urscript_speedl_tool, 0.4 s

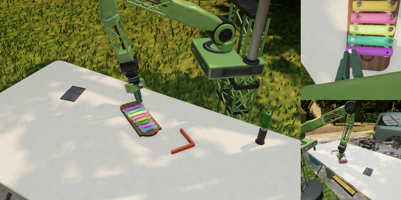R -51 1093 1464, 25 94 -25, -71 0 -70, 8. Base. Camera 1123, 1 59 81, 100 -1 0

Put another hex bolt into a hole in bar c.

speedl(in_tool([0.000, 0.002, 0.005, 0.00, 0.00, 0.00]), a=5)
rq_move(255)
set_base([0.000, 0.000, 0.000])
